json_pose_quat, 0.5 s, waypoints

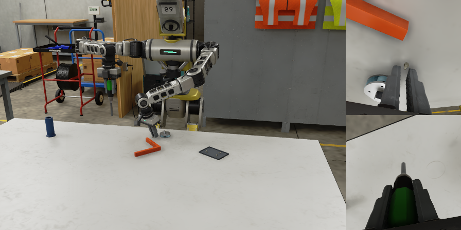R 391 -252 227, 1 0 -100, 11 99 0, 27. L 417 -16 16, -28 20 -94, -58 -82 -1, 10. Base. Camera 2005 431 697, -92 -20 -33, -21 98 -1
{"right": {"position": [0.391, -0.252, 0.227], "rotation": [0.003, 0.054, 0.999, -0.001], "gripper": 0.027}, "left": {"position": [0.417, -0.016, 0.016], "rotation": [0.056, -0.938, 0.298, 0.165], "gripper": 0.010}, "base": [0.000, 0.000, 0.000]}

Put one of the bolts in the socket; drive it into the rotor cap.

{"right": {"position": [0.390, -0.252, 0.228], "rotation": [0.004, 0.053, 0.999, 0.000], "gripper": 0.000}, "left": {"position": [0.417, -0.016, 0.013], "rotation": [0.056, -0.939, 0.298, 0.164], "gripper": 0.009}}
